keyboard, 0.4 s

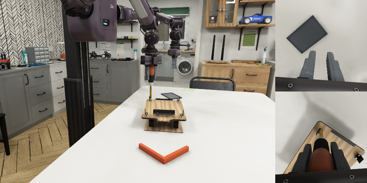R 75 195 1083, 0 100 0, 86 0 52, 34. L 249 168 1349, -1 100 0, -41 0 -91, 20. Base. Camera 395, 0 25 97, 100 -1 0

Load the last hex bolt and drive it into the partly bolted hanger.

R> r13 w1 x34
